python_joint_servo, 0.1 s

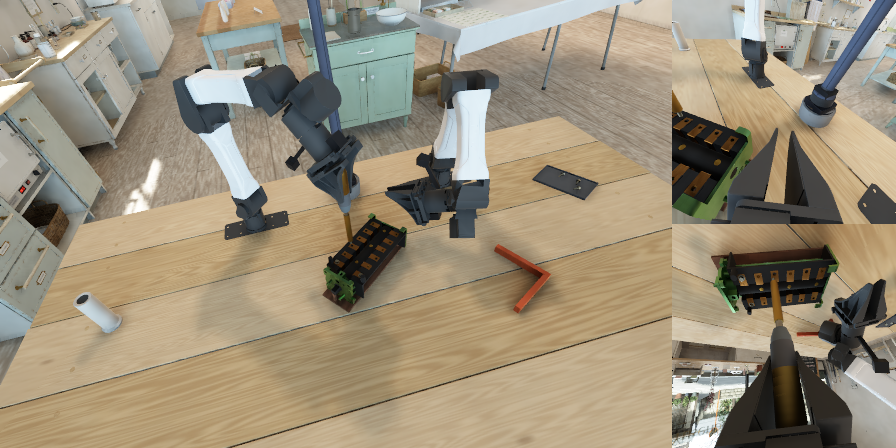R joints 46 -9 92 57 89 -1, 295 -59 239, 44 47 -77, -73 68 0, 30. L joints 17 19 123 80 27 41, 194 85 127, -56 -76 -33, -79 61 -5, 16. Camera 820 -148 682, -70 9 -70, 23 97 -11
right.servo_j([0.795, -0.162, 1.613, 0.994, 1.559, -0.018])
right.gripper.move(0.030)
left.servo_j([0.305, 0.330, 2.155, 1.402, 0.473, 0.713])
left.gripper.move(0.016)

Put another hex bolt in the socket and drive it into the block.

right.servo_j([0.794, -0.163, 1.618, 0.990, 1.558, -0.018])
right.gripper.move(0.025)
